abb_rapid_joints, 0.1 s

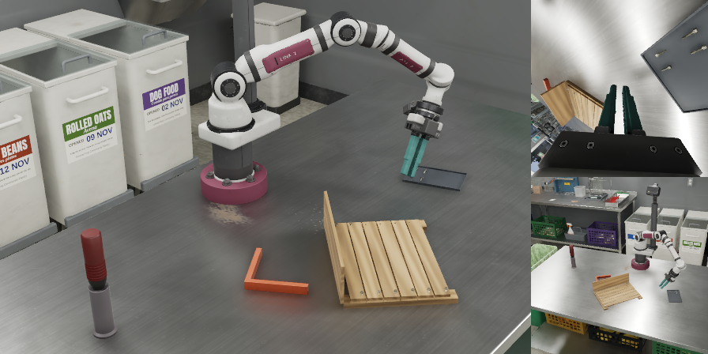R joints -49 62 64 -50 95 60, 347 269 58, 2 -52 -85, 51 74 -44, 10. Camera 1293 -1259 952, -61 65 -45, 74 67 -3
MoveAbsJ [-49.3,62.0,63.7,-50.2,94.6,59.6], vmax, fine, tool0;
g_MoveTo 10.1;

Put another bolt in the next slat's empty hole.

MoveAbsJ [-50.1,61.5,63.3,-47.2,92.0,69.6], vmax, fine, tool0;
